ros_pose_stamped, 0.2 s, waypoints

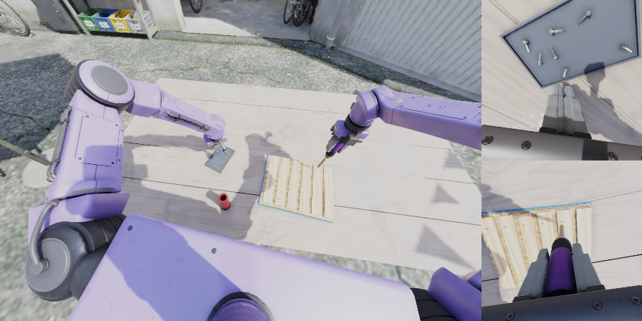R 539 -256 960, 0 0 -100, 7 -100 0, 31. L 549 244 809, 24 19 -95, -63 78 0, 4. Base. Camera 116 15 1468, 49 11 -86, 22 -97 0
right_pose: {position: {x: 0.5395, y: -0.2562, z: 0.9602}, orientation: {x: -0.999, y: -0.036, z: 0.001, w: 0.001}}
right_gripper: {position: 0.0306}
left_pose: {position: {x: 0.5494, y: 0.2442, z: 0.8085}, orientation: {x: -0.329, y: 0.932, z: 0.050, w: 0.145}}
left_gripper: {position: 0.0036}
base: {forward: 0.0000, left: 0.0000, turn_left: 0.000}

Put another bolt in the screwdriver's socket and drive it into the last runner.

right_pose: {position: {x: 0.5408, y: -0.2570, z: 0.9570}, orientation: {x: -0.999, y: -0.036, z: 0.001, w: 0.000}}
right_gripper: {position: 0.0208}
left_pose: {position: {x: 0.5485, y: 0.2439, z: 0.8003}, orientation: {x: -0.328, y: 0.931, z: 0.054, w: 0.149}}
left_gripper: {position: 0.0068}
